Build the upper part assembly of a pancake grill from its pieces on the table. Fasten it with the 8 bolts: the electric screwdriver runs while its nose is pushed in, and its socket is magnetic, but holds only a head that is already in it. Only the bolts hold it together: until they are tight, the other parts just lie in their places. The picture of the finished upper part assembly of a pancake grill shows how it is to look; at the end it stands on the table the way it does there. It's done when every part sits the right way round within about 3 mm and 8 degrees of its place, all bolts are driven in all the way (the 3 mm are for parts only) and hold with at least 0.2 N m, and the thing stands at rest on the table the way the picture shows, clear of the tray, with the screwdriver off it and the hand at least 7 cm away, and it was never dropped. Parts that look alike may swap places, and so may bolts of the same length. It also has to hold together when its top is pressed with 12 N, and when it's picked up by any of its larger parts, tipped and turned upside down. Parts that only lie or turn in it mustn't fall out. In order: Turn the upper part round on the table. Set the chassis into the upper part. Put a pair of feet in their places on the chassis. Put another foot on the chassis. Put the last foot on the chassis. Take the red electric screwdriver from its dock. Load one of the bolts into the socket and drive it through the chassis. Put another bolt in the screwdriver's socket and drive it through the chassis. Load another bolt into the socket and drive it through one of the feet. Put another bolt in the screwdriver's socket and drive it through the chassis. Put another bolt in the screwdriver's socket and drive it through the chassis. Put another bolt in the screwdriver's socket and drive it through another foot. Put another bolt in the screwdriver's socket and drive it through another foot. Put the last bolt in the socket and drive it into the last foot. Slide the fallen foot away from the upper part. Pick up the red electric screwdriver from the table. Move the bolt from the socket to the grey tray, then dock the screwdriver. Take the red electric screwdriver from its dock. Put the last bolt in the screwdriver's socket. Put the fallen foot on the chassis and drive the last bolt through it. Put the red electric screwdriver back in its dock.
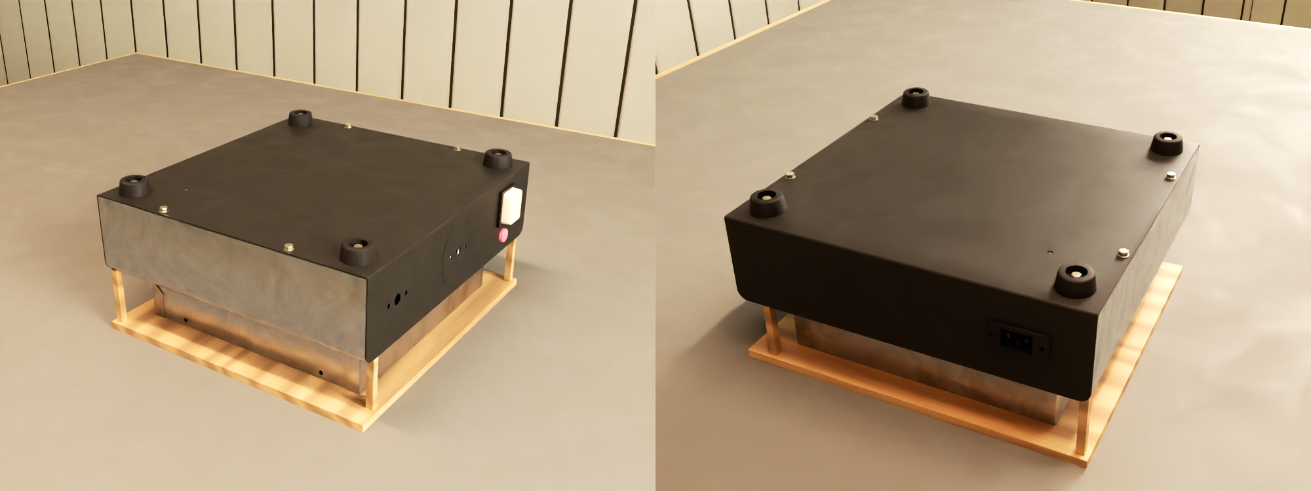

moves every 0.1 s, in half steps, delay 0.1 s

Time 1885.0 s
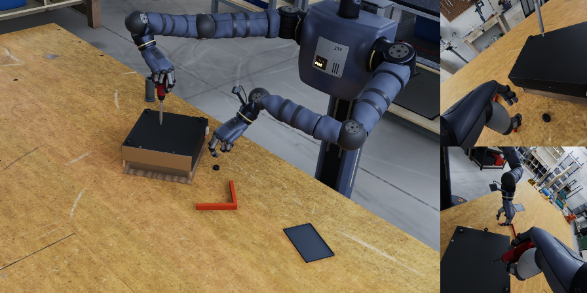C533 R465715657495600504581506442022t515528624i523564624m506565625r490543556l478542551e495686722 L517763639493599509581501558032t515475624i523428625m506427625r491459561l479460555e612721610

L491558547492468492500e449520565
L491552541491470493500e454504556
L493540531493476494500
L497526520495484495500e474498534
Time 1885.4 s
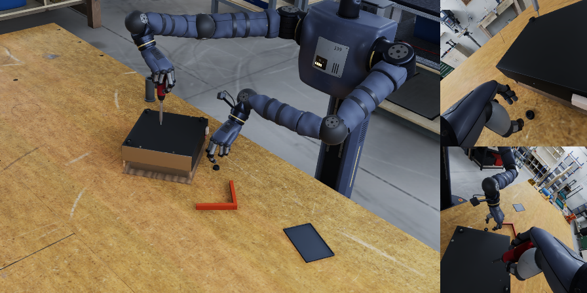C533 R465715657495600504581506442022t515528624i523564624m506566625r490543556l478542551e495686722 L515775649498600502565499576040t515481624i523426625m506426625r490460566l479461560e601725623

L499518512497492497500
hold
hold
Rt502519495 L502498501
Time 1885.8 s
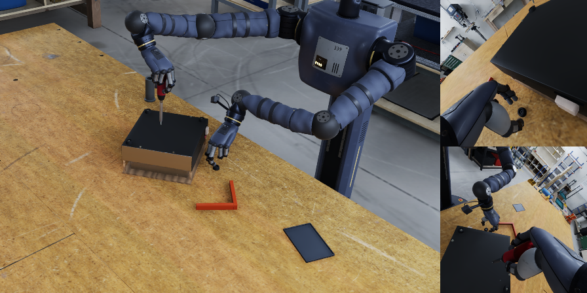C533 R465715657495600504581506442022t515528624i523564624m506566625r490543556l478542551e495686722 L515779652500600500559500581040t515481624i523426625m506426625r490460566l479461560e598725628

hold
hold
Rt502519494
hold
